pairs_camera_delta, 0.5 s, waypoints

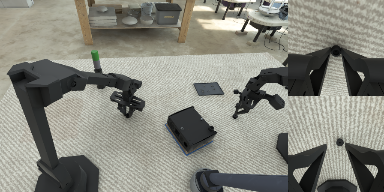R 436 66 740, -5 68 73, 58 -58 58, 39. L -76 86 753, -4 69 73, -92 -30 23, 20. Camera 625, 5 -68 -73

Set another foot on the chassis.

R: position x=+10 y=+6 z=+17 rotation rx=+0.0 ry=+1.3 rz=+1.0 grip=-3 | L: position x=+0 y=+0 z=+0 rotation rx=+0.1 ry=-0.2 rz=-0.4 grip=-4
